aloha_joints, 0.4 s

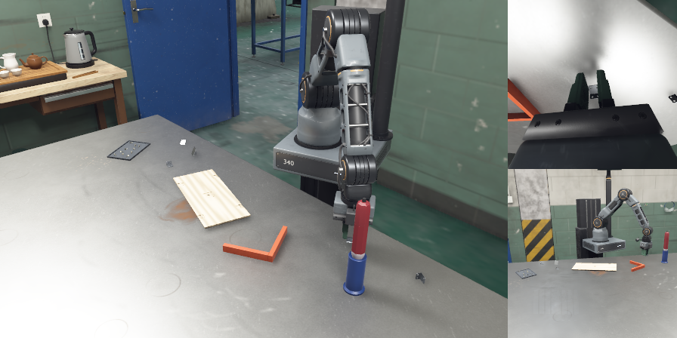R joints -33 39 113 2 33 18, 393 225 801, -7 -2 -100, -23 97 -1, 18. Torso joints 480. Base. Camera 1324 462 1477, -77 -43 -47, -48 88 -2
[-0.583, 0.672, 1.970, 0.040, 0.569, 0.317, 0.19, 0.480, 0.000, 0.000, 0.000]

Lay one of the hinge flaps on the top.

[-0.412, 0.696, 1.888, -0.107, 0.820, -0.189, 0.16, 0.480, 0.000, 0.000, 0.000]
